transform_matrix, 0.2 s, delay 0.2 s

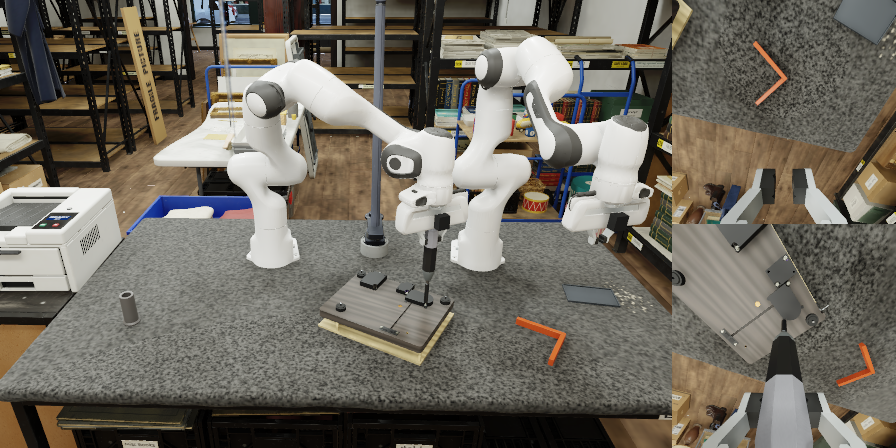R 425 124 277, 4 2 -100, -42 91 0, 32. L 517 503 331, 0 0 -100, -26 97 0, 13. Camera 1585 -92 879, -90 -3 -44, -3 100 0
right matrix: -0.905 -0.423 0.040 0.425 -0.423 0.906 0.019 0.124 -0.044 0.000 -0.999 0.277; gripper: 0.032
left matrix: -0.967 -0.255 -0.003 0.517 -0.255 0.967 -0.004 0.503 0.004 -0.004 -1.000 0.331; gripper: 0.013

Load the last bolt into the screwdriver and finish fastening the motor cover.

right matrix: -0.905 -0.423 0.040 0.425 -0.423 0.906 0.020 0.124 -0.044 0.001 -0.999 0.275; gripper: 0.022
left matrix: -0.967 -0.255 -0.003 0.517 -0.255 0.967 -0.005 0.503 0.004 -0.004 -1.000 0.331
